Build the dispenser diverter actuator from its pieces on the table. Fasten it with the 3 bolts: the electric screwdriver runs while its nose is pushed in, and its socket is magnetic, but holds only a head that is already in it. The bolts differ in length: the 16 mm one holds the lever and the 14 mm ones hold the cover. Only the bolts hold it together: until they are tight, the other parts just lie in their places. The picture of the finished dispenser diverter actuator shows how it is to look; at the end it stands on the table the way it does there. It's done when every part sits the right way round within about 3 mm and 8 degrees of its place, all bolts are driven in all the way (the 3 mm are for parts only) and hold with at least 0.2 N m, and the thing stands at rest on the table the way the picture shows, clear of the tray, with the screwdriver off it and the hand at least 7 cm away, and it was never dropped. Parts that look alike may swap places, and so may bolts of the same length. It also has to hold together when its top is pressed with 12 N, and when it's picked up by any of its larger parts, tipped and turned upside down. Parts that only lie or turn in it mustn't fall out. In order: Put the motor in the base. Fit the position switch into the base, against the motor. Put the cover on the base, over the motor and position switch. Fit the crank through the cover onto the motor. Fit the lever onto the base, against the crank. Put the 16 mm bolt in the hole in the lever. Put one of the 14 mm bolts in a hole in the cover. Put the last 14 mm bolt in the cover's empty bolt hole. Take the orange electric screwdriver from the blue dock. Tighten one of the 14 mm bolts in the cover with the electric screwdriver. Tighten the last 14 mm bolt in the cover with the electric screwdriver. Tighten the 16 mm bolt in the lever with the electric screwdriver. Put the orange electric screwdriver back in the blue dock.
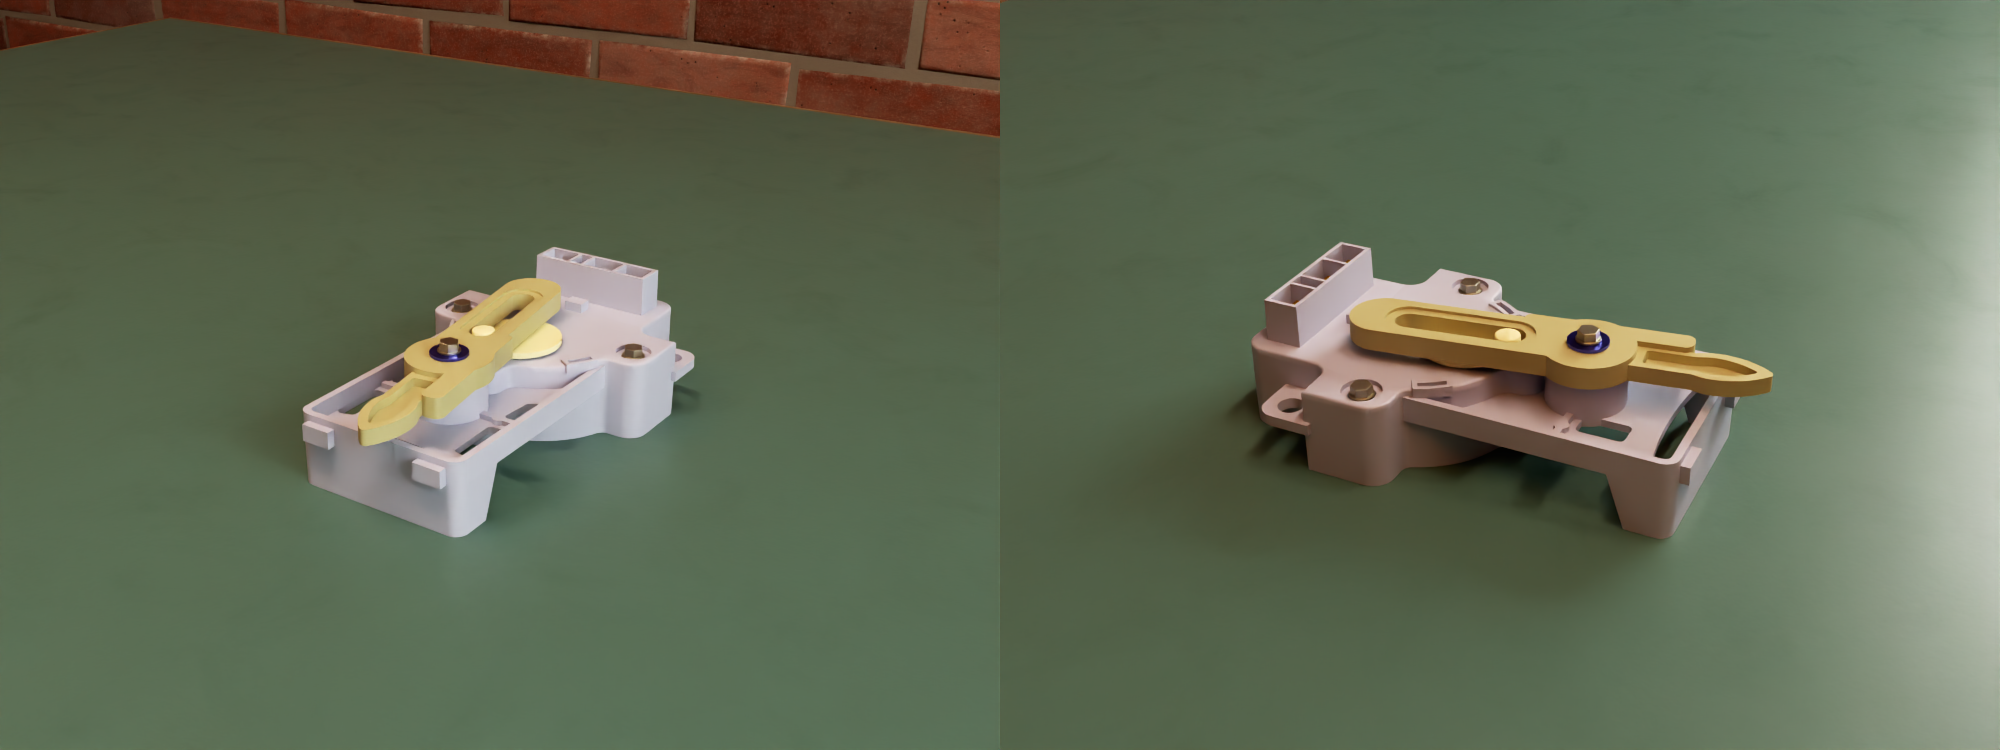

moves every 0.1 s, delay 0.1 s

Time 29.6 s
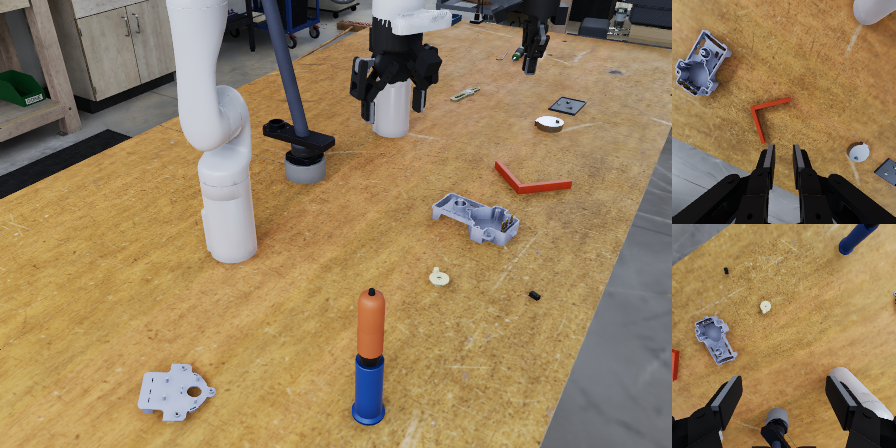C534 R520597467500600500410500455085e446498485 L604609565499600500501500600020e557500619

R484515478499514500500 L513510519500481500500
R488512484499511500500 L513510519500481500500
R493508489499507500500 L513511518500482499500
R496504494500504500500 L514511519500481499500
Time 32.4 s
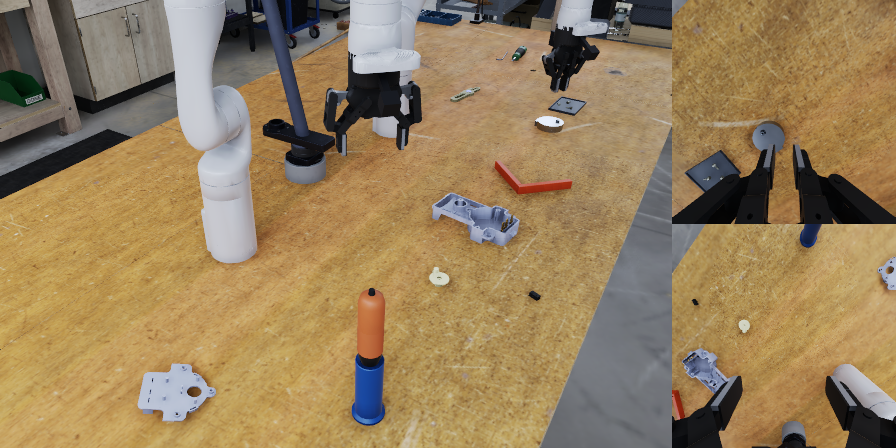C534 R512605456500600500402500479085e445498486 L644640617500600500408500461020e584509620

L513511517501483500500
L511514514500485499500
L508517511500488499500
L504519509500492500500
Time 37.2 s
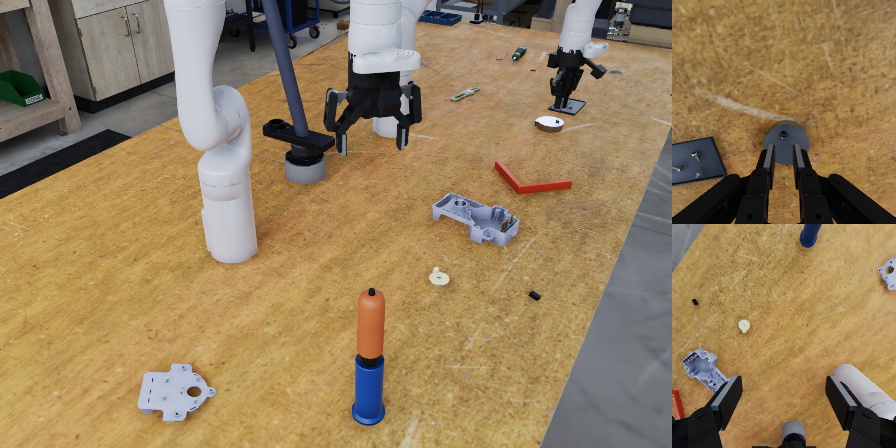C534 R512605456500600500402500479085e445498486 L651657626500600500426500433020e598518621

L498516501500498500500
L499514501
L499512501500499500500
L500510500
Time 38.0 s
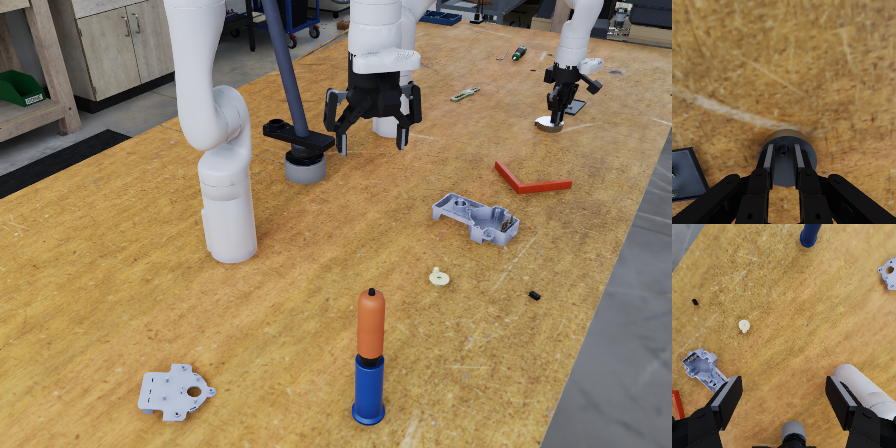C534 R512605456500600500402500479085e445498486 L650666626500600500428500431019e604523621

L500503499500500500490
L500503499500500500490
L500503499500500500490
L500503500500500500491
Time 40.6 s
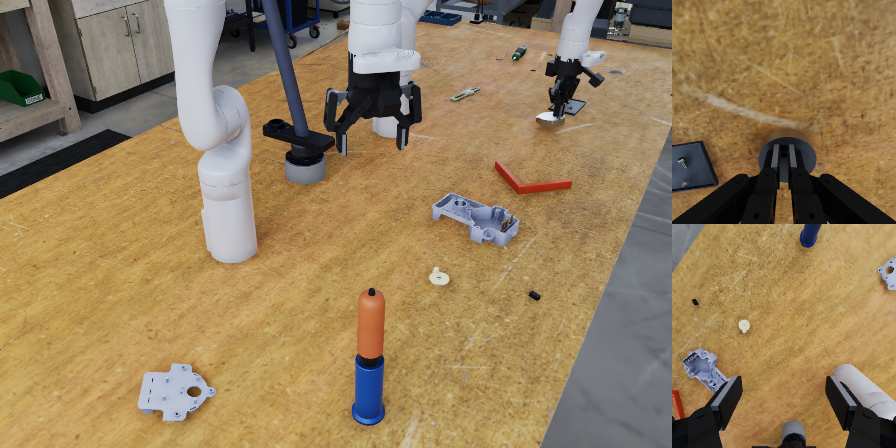C534 R512605456500600500402500479085e445498486 L650662626500600500427500431007e601520621

hold
hold
hold
hold
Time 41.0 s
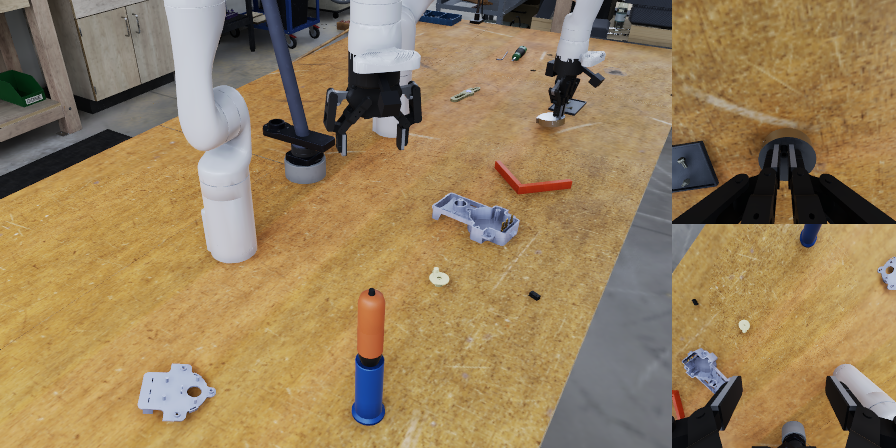C534 R512605456500600500402500479085e445498486 L650662626500600500427500431007e601520621

hold
hold
hold
hold
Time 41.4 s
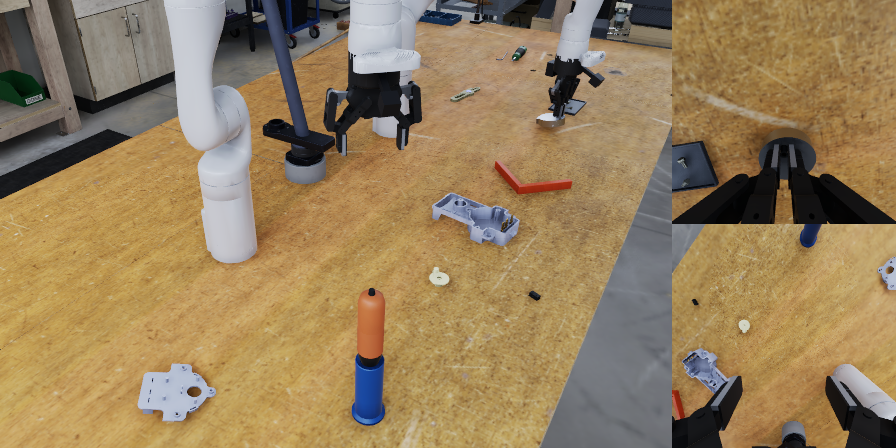C534 R512605456500600500402500479085e445498486 L650662626500600500427500431007e601520621

hold
hold
hold
hold
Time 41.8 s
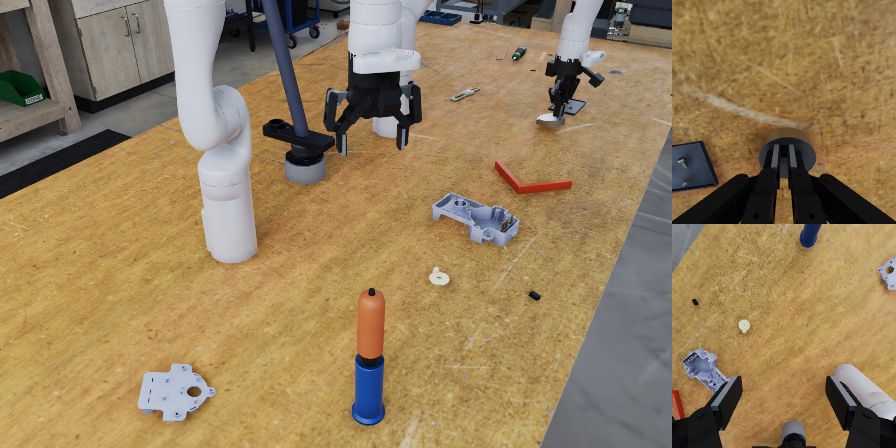C534 R512605456500600500402500479085e445498486 L650662626500600500427500431007e601520621

hold
hold
hold
hold
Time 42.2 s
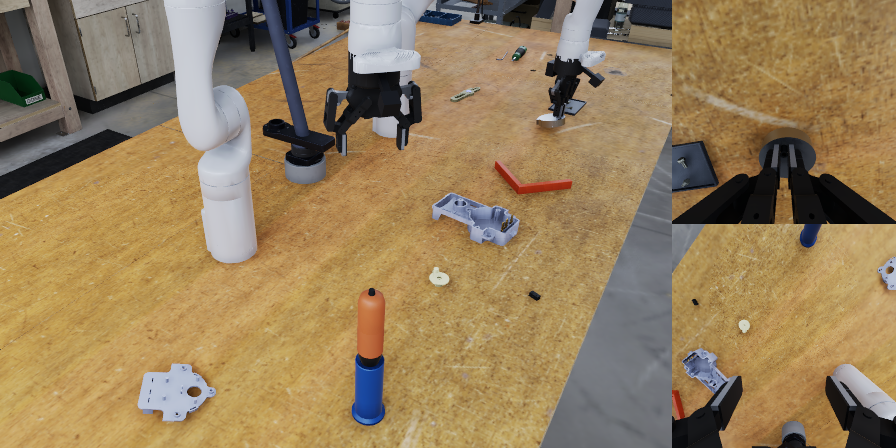C534 R512605456500600500402500479085e445498486 L650662626500600500428500431007e601520621

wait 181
L500500500
L500501500
L500503500
L500503500
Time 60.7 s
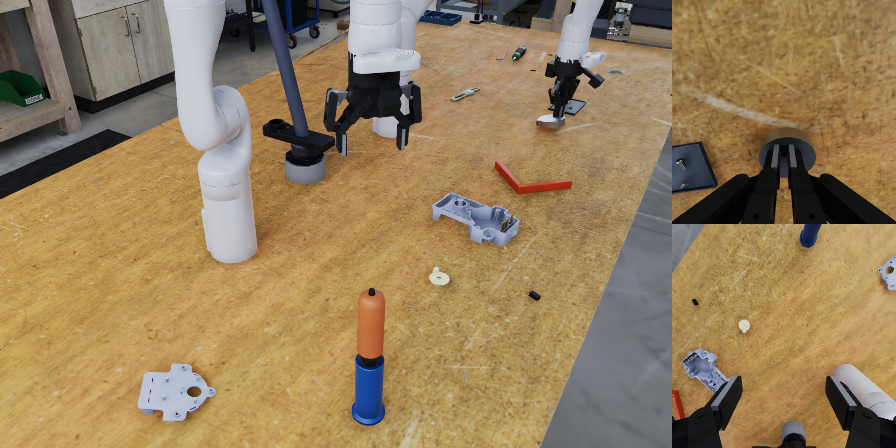C534 R512605456500600500402500479085e445498486 L650663626500600500427500431007e602521621

L500504500
L499505501
L499505501
L498505502
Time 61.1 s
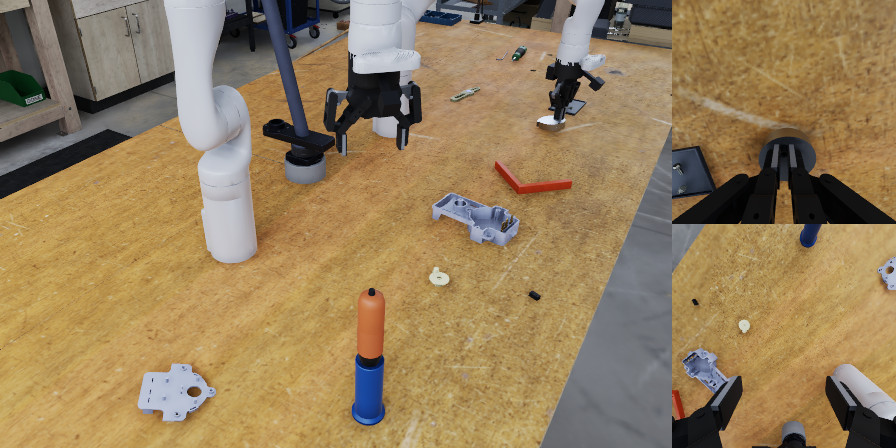C534 R512605456500600500402500479085e445498486 L651664626500600500427500431007e603522621

hold
L499503501500500500514
L500501501500500500509
hold
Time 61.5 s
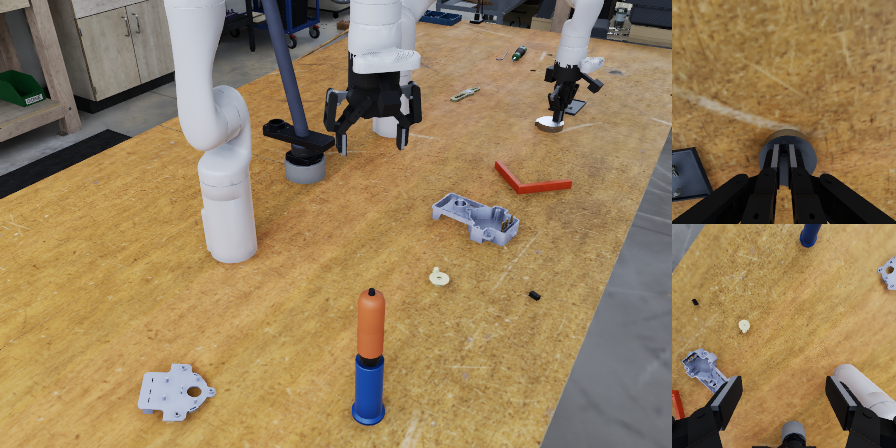C534 R512605456500600500402500479085e445498486 L651666626500600500428500431015e604523621

hold
hold
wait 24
L500501499
L501501498
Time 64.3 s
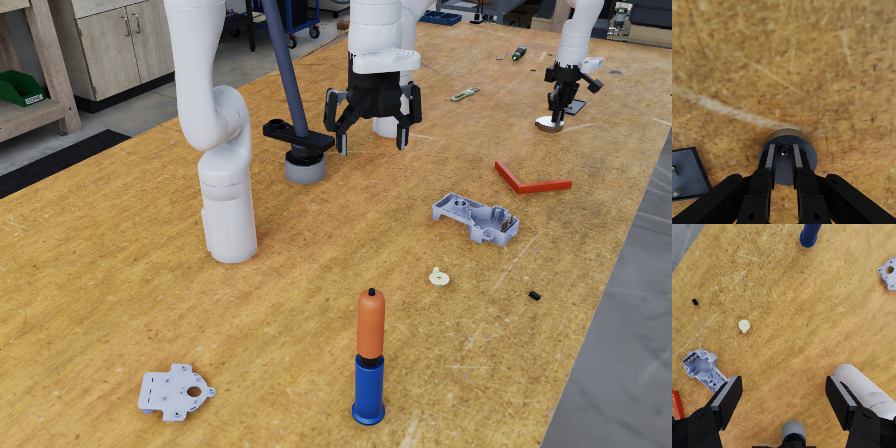C534 R512605456500600500402500479085e445498486 L651666626500600500428500431017e604523621

L501501498
L501501499
L501502500500501500500
L501502499
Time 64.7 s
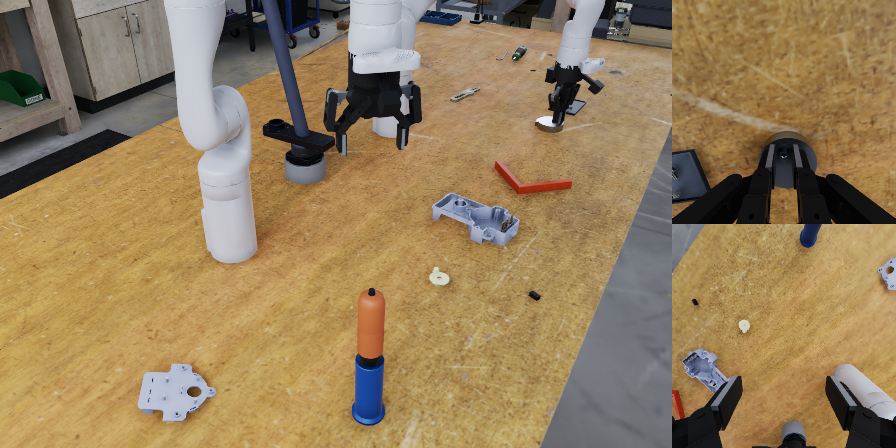C534 R512605456500600500402500479085e445498486 L651666626500600500427500431017e604523621

L501502499
hold
L500503499
hold
L500503499499500500483
hold
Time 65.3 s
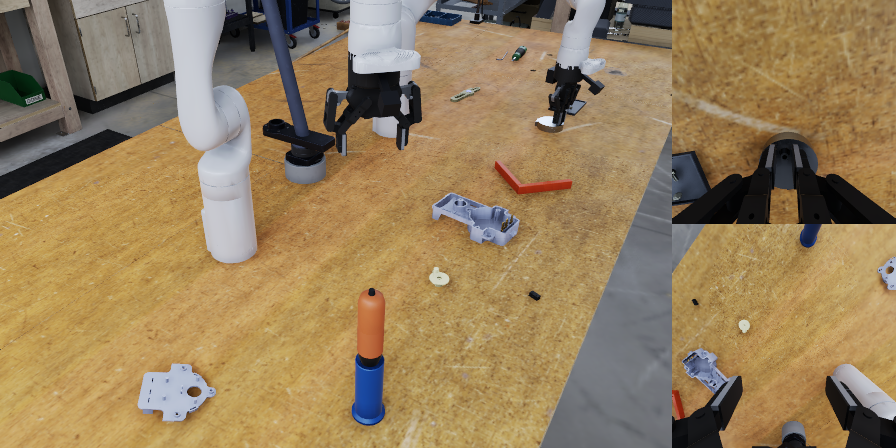C534 R512605456500600500402500479085e445498486 L651666626500600500427500432017e605523621

hold
L500503499500500500500
L500502500
hold
hold
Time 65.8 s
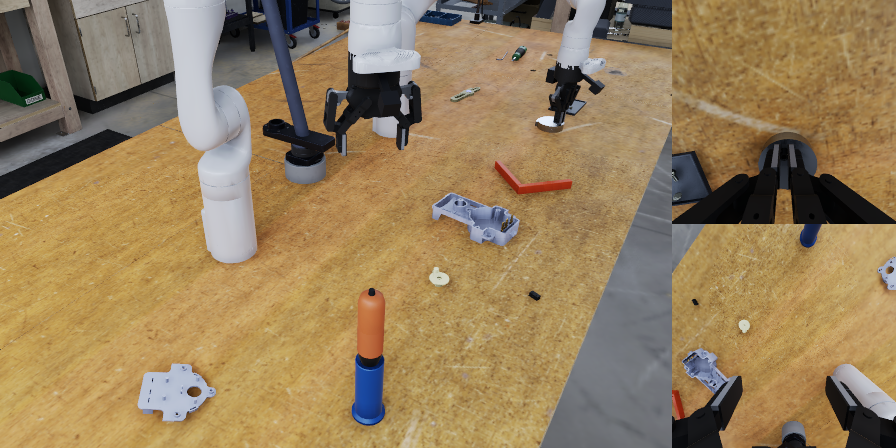C534 R512605456500600500402500479085e445498486 L651666626500600499427500432007e605523621

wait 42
L499501500
L499500500
L499498500
L499496499
L500493500
L501491500
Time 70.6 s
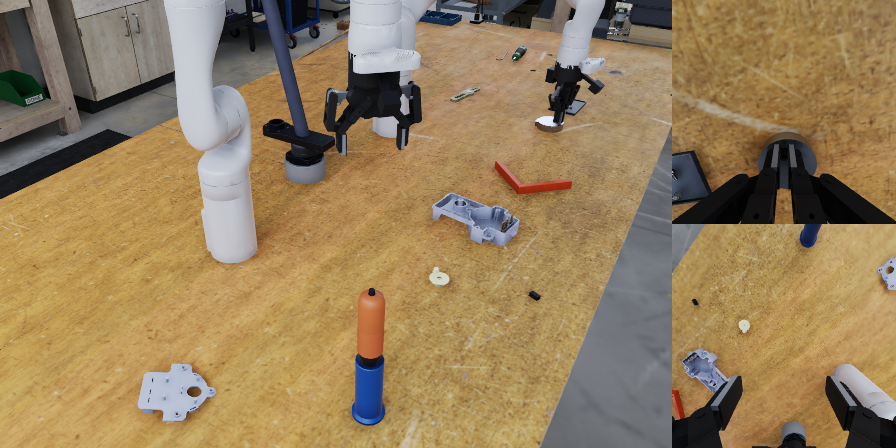C534 R512605456500600500402500479085e445498486 L651666625500600499427499432007e604523621

L502489500
L502488500
L501490500
L500491500
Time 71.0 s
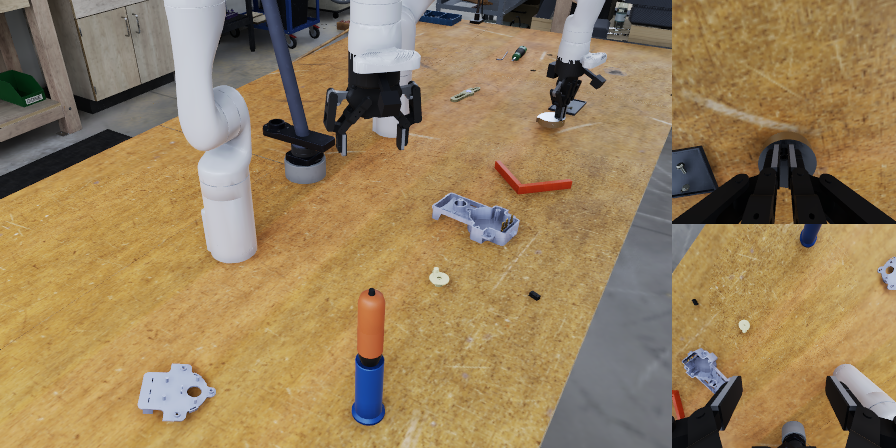C534 R512605456500600500402500479085e445498486 L651662625500600499427500432007e602521621

L500493500
hold
L500497500
hold
hold
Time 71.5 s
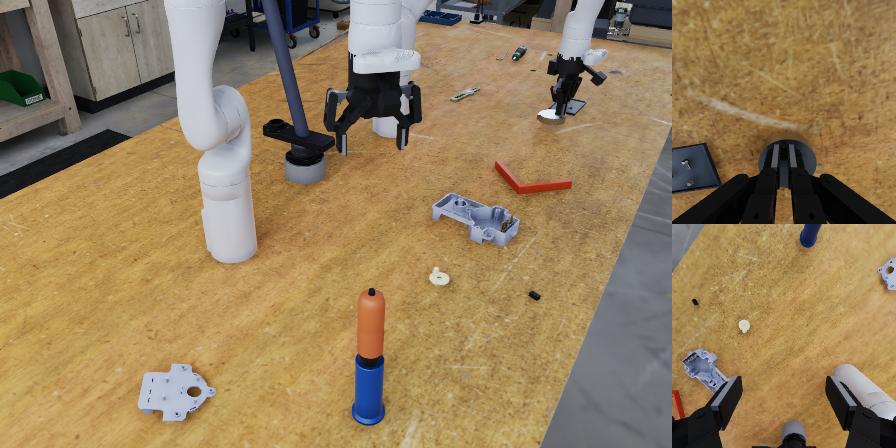C534 R512605456500600500402500479085e445498486 L651661625500600499427500432007e601520621

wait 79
L500497500
L500495500499500499500
L500489500498500498500
L499484500497500497500
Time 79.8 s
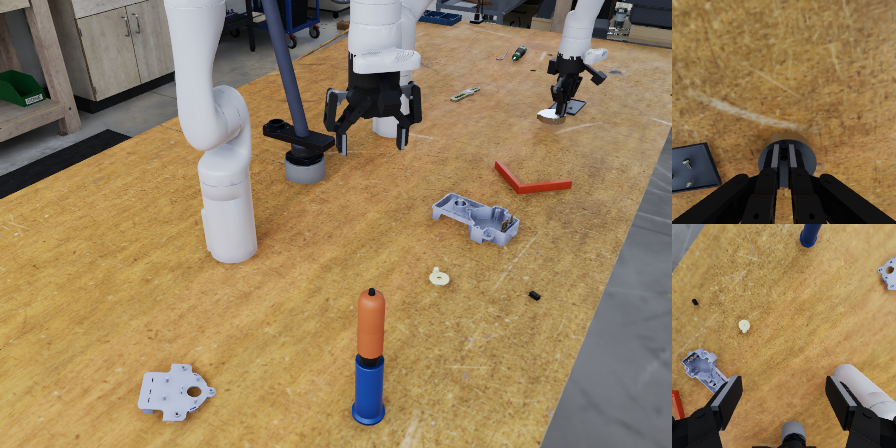C534 R512605456500600500402500479085e445498486 L651660625501600499427500432007e600520622

L499479499496500496500
L500475499495500495500
L500474498494501495500
L499476496495503495500
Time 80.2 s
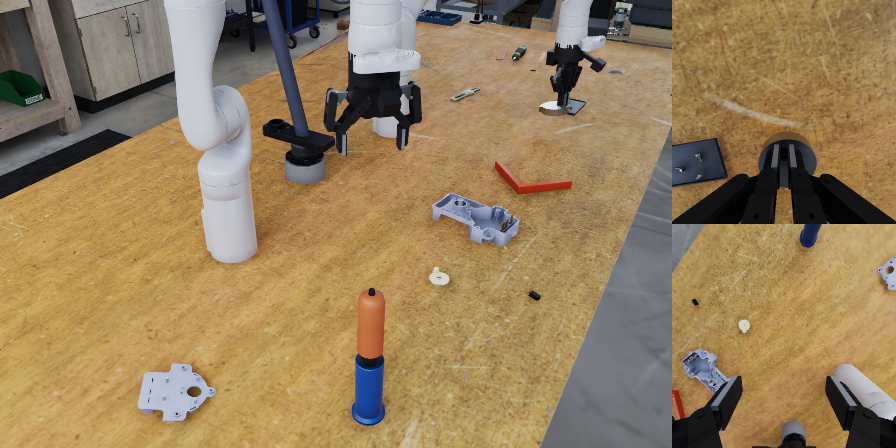C534 R512605456500600500402500479085e445498486 L651652625507599493427500432007e593514627

L496481492497507496500
L492485486500511497500
L487492481502514499500
L486496478503517499500
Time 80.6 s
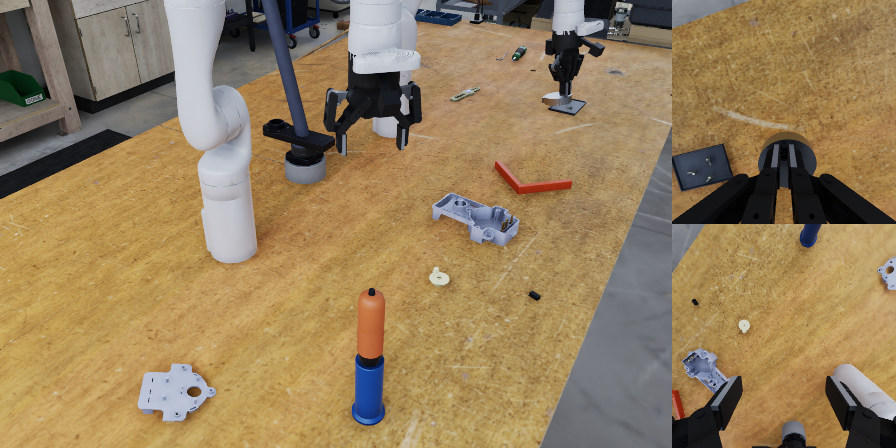C534 R512605456500600500402500479085e445498486 L649645621512598487421502439007e584510630

L484499475503518500500
L483499475504519500500
L483499476504519500500
L485498476503519500500
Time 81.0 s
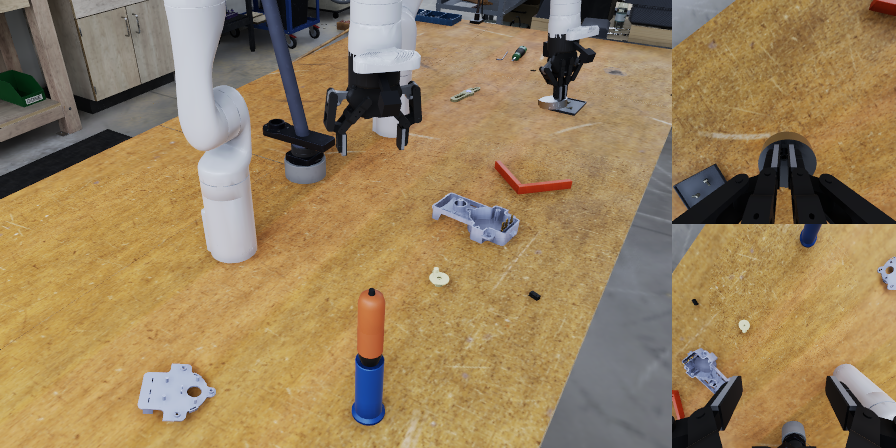C534 R512605456500600500402500479085e445498486 L642644612510599489408505462007e581508626

L485498475503519500500
L486497475504519500500
L485497476504519500500
L484497477503519500500
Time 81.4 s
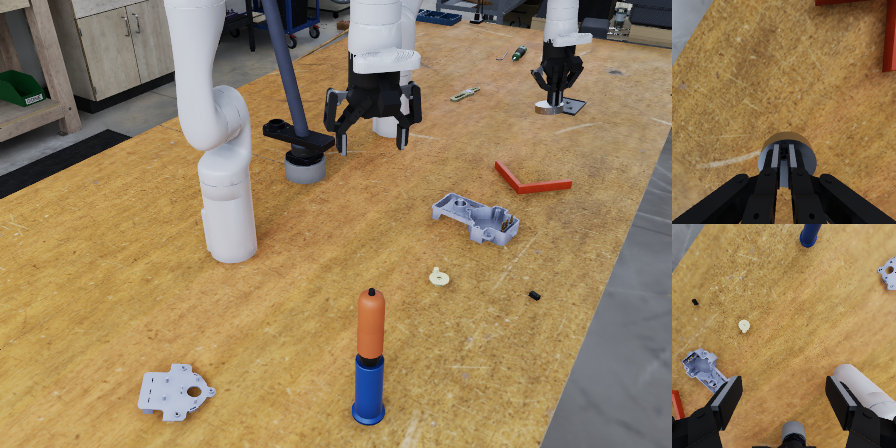C534 R512605456500600500402500479085e445498486 L636644602508599491401507489007e578507623

L484498477503519500500e494498489
L485499477503519500500
L484499477503518501500
L484499476503518501500
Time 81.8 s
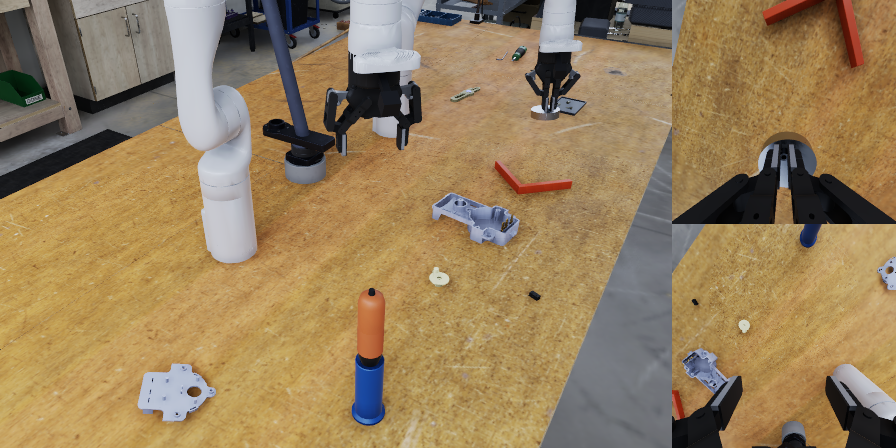C534 R512605456500600500402500479085e445498486 L629644592506600494402507518007e576506619

L483499474503519501500
L483498475503519501500
L484497475503519501500
L485496475503519501500
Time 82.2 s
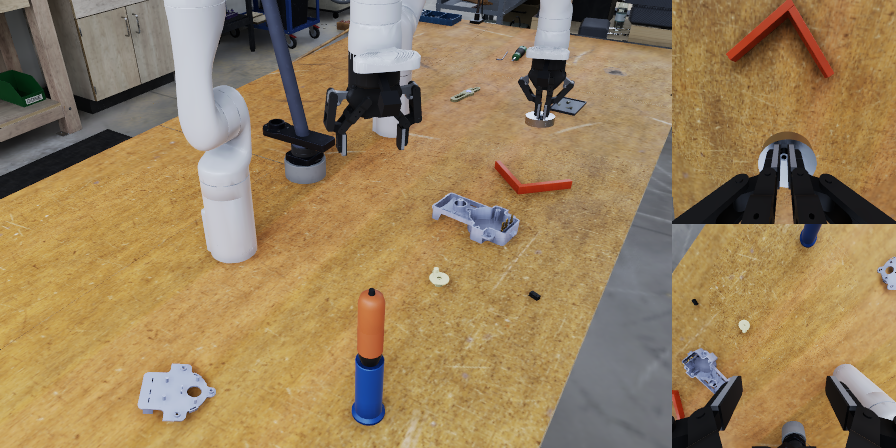C534 R512605456500600500402500479085e445498486 L622644582504600497410505544007e575506615

L484497475503520502500
L484498474502519501500
L484499474502519501500
L483498476502519501500
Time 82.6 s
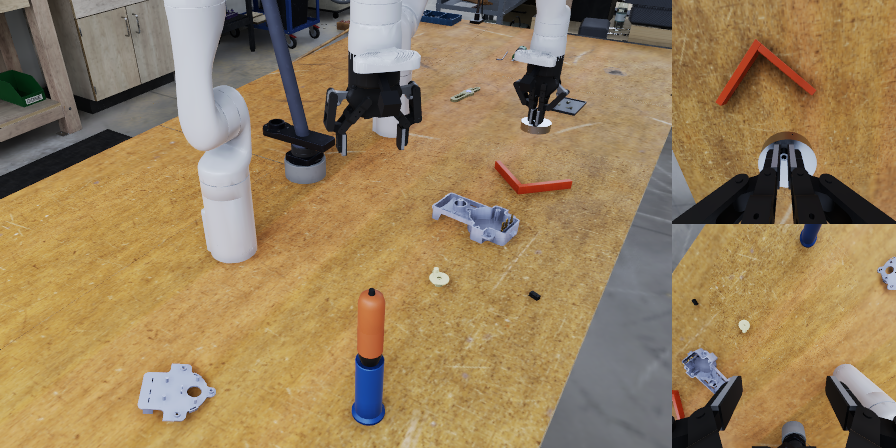C534 R512605456500600500402500479085e445498486 L615643571502600500427502568007e576507611

L484497477502519502500
L484497476502519502500
L485498476502519502500
L485497477502519502500
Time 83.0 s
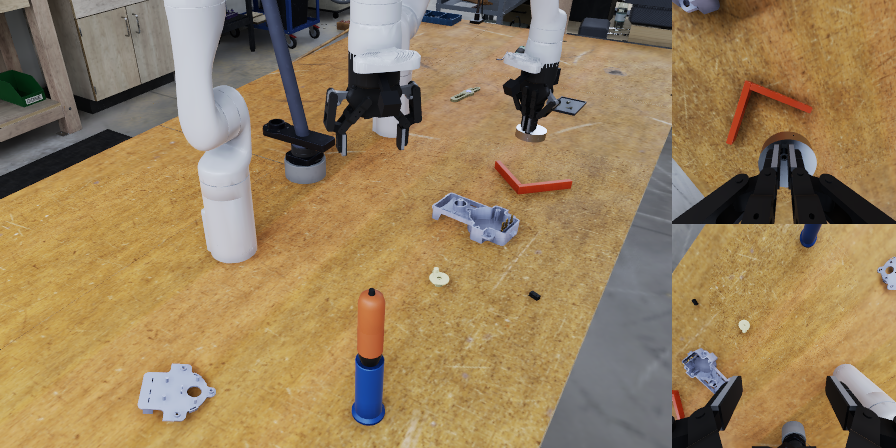C534 R512605456500600500402500479085e445498486 L608643561499600502448498586007e577508606

L485497476501519502500
L483499475501519502500
L483499474501519502500
L484499475502519502500
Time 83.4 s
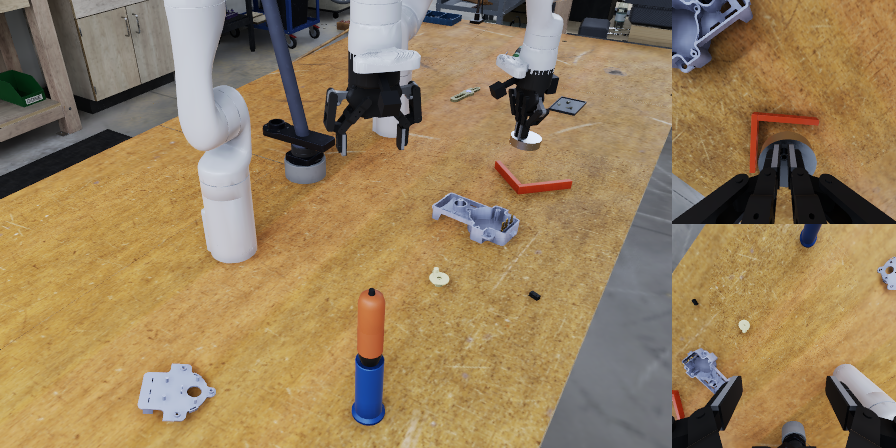C534 R512605456500600500402500479085e445498486 L601643551497600504475495597007e579510601

L485498475501519502500
L484498475501519503500
L485497475501519503500
L485497475501519503500
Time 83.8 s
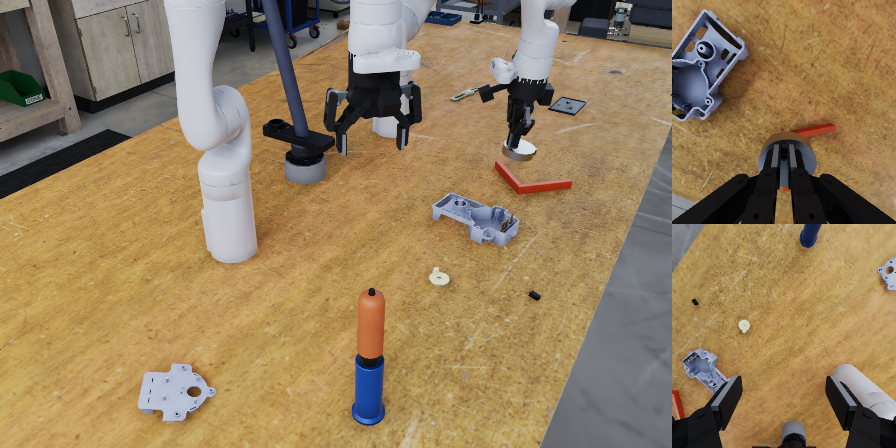C534 R512605456500600500402500479085e445498486 L594643541495600507503493600007e583514595

L485497475501519502500
L485498475500519502500
L485499476500519503500
L485499476501519504500e504512480
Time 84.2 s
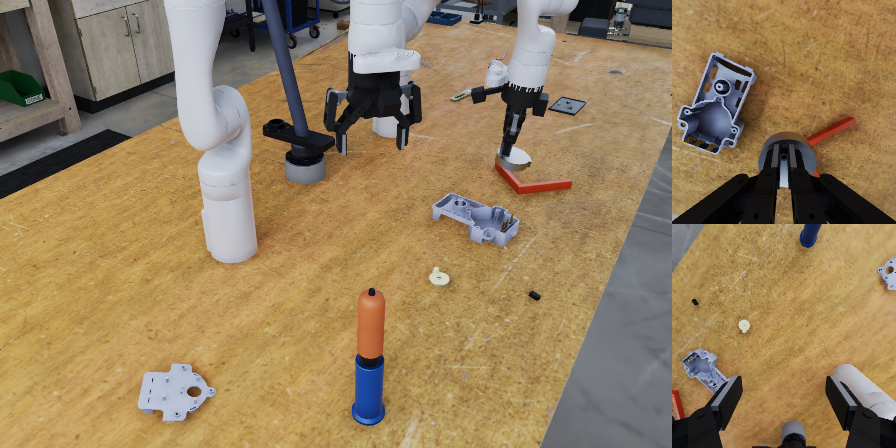C534 R512605456500600500402500479085e445498486 L587642530494599510531493595007e586518587

L485498475501518503500
L484499475500518503500
L485499475499519503500
L485499476500519504500
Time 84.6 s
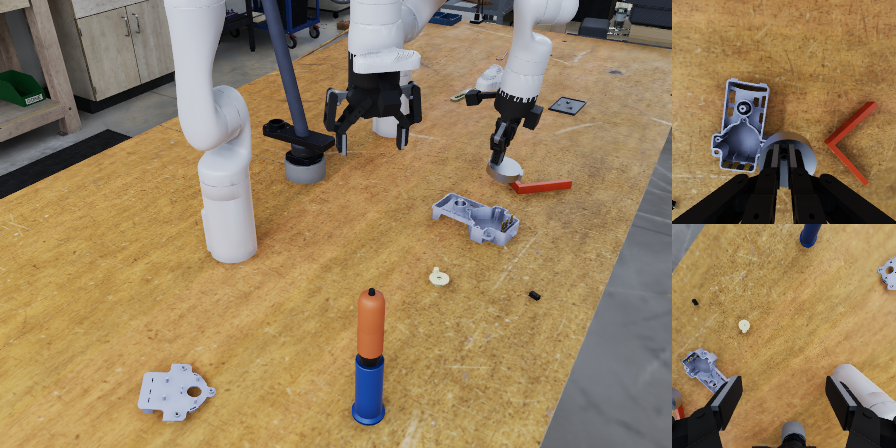C534 R512605456500600500402500479085e445498486 L581642520491599513556494583007e587524578

L486500476500518503500
L486502479499516503500
L488505483498513501500
L492509487497509499500
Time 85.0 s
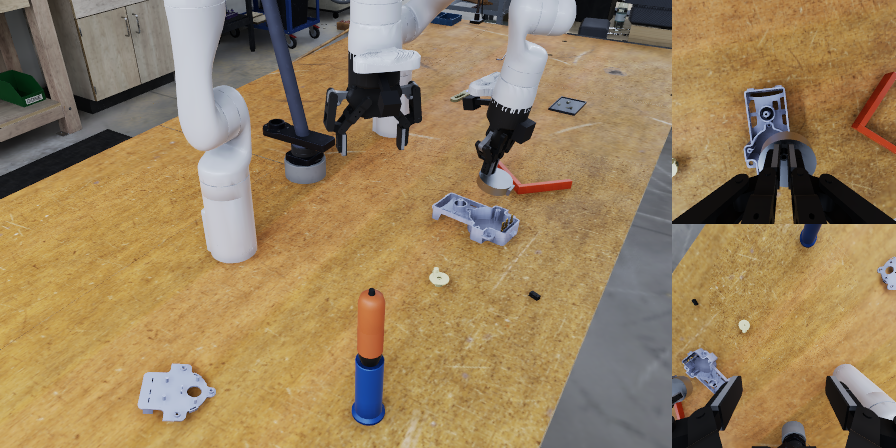C534 R512605456500600500402500479085e445498486 L574643510489598515576498565007e589531569

L495513491495505498500
L498514497494502496500
L501513500493500495500
L501510500492500495500
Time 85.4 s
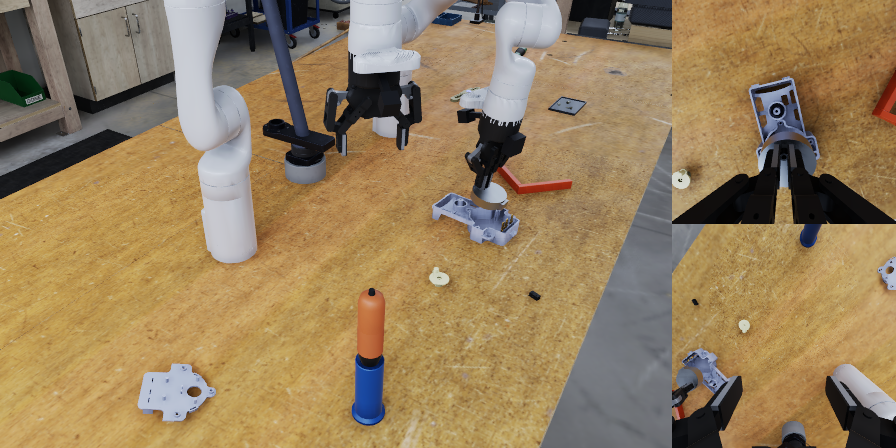C534 R512605456500600500402500479085e445498486 L572649507493599510582500558007e588532567

L502507500494500496500
L501502500496500497500
L500500500498500498500
hold
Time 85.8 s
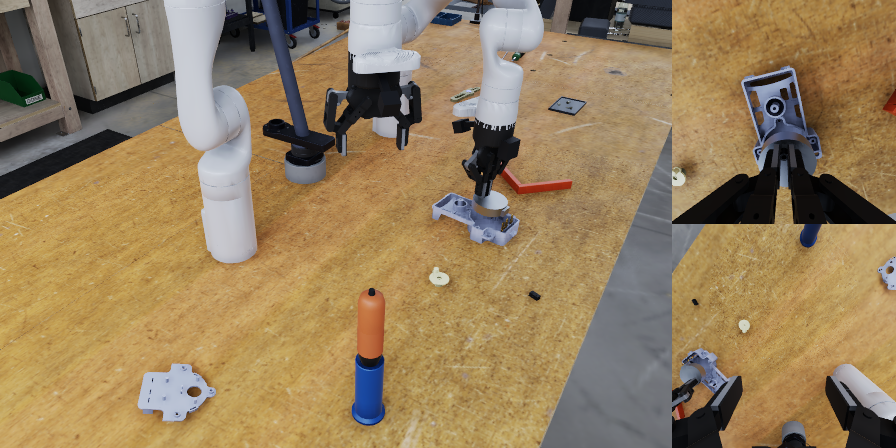C534 R512605456500600500402500479085e445498486 L572653507499600502582500558007e586529569

hold
L501498500499500500500
hold
hold
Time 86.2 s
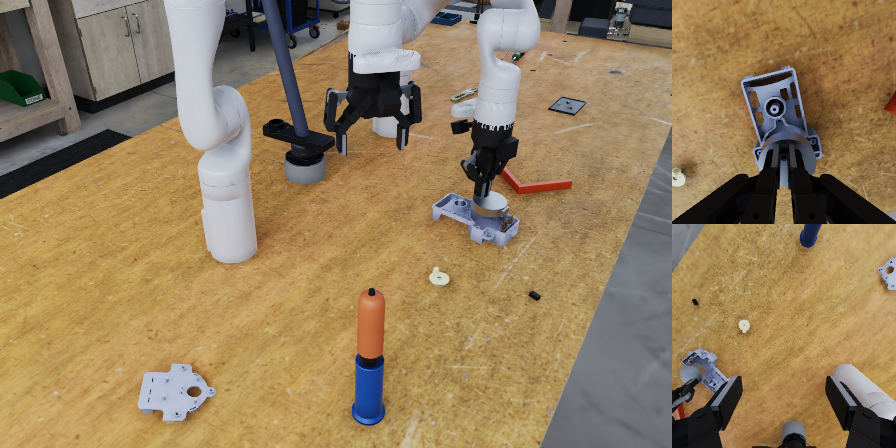C534 R512605456500600500402500479085e445498486 L572653507500600501582500558007e586529570

hold
hold
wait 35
L500500499499500499500
L500501499
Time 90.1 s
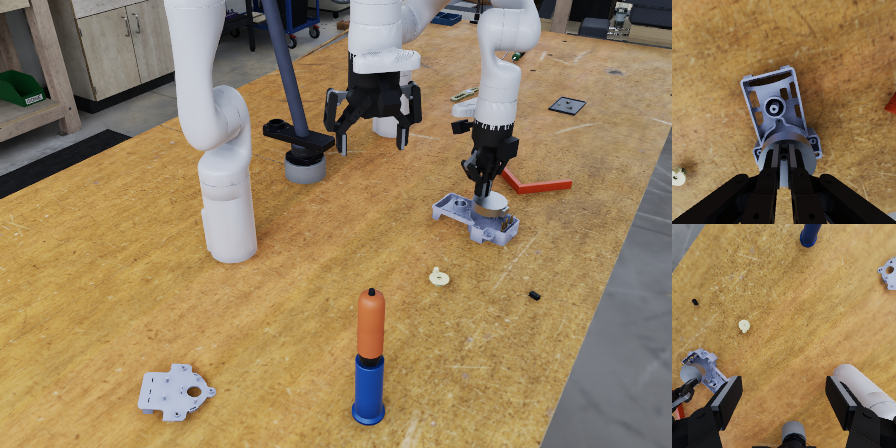C534 R512605456500600500402500479085e445498486 L572653507499600500582500558007e586528570

L500502500499500499500
L501503500499500498500
L501505499498500498500
L501504499498500498500
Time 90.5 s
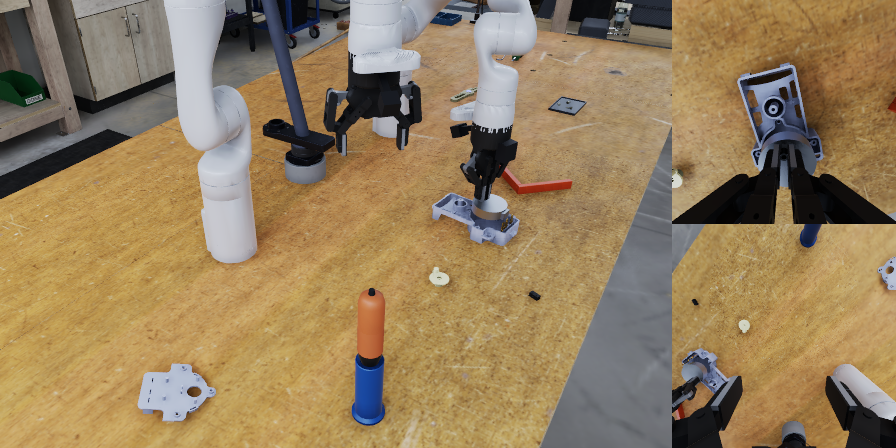C534 R512605456500600500402500479085e445498486 L572655506501600499582500558007e585528569

L501504500498500498500
L500503499
L500501498498500499500
L500500499499500499500
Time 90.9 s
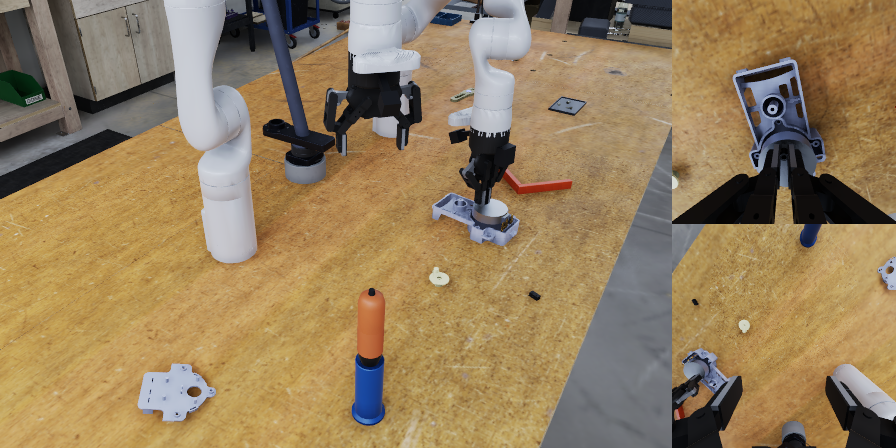C534 R512605456500600500402500479085e445498486 L573657506503600496582500558007e584528569

L500500500
L500500500
L501502500
L501502500
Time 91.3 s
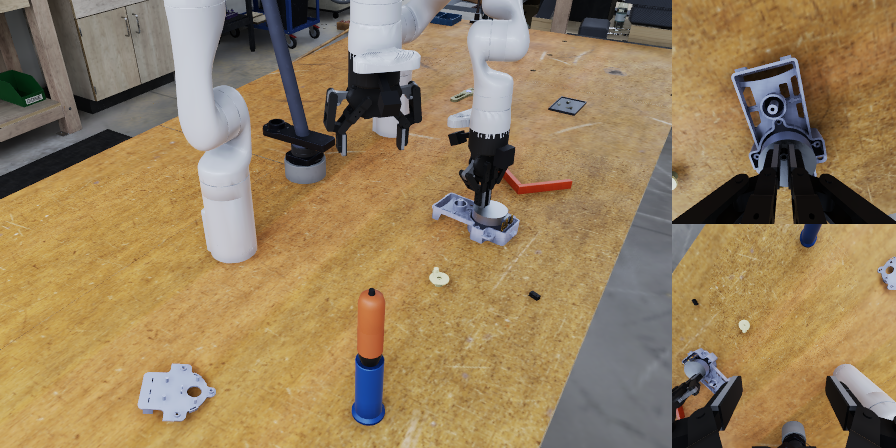C534 R512605456500600500402500479085e445498486 L573658506504600496582499557007e584528568

L501501500
hold
L500500500
L500500500
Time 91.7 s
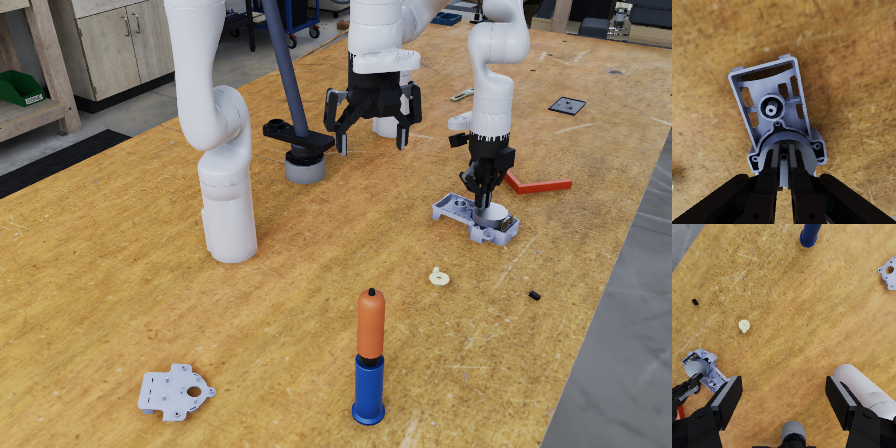C534 R512605456500600500402500479085e445498486 L573659506504600496582499558007e584529568

L499500501
L498499501
L498499501
L498499501
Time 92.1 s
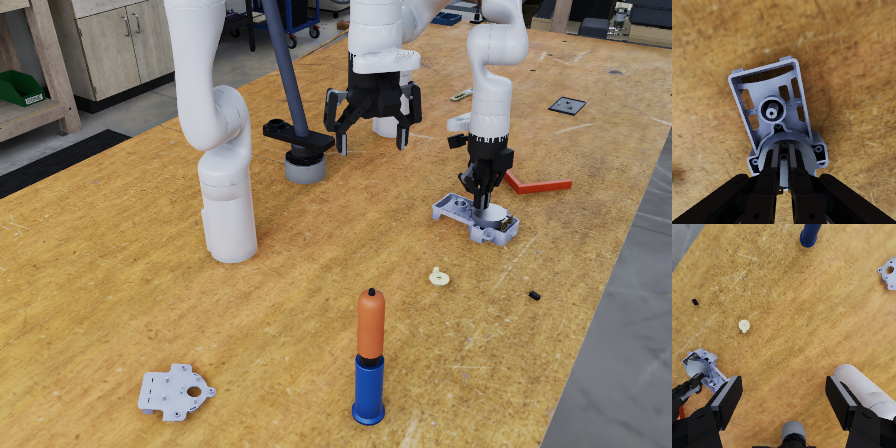C534 R512605456500600500402500479085e445498486 L572660506504600496582499558007e584529568

L499501501500501500500
L500503500500502500500
L501503500500502500500
L501501500
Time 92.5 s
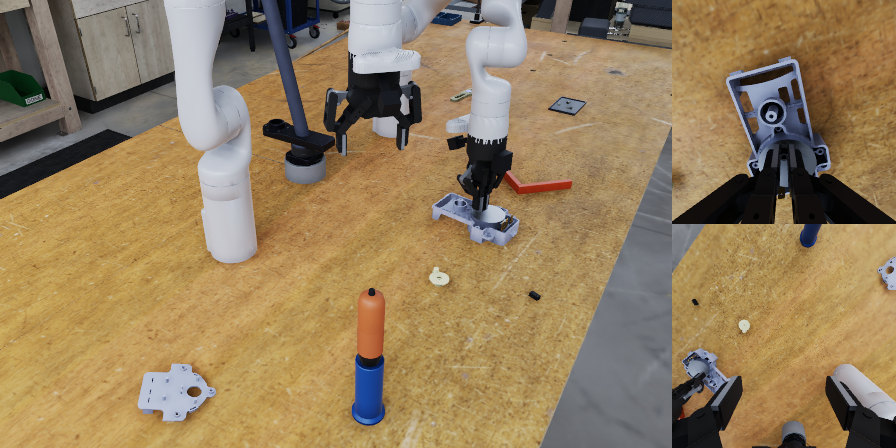C534 R512605456500600500402500479085e445498486 L572661506503600496583499556007e584530567

L500500500
L499500500500498500500
L499500500500497500500
L500500500500497500500
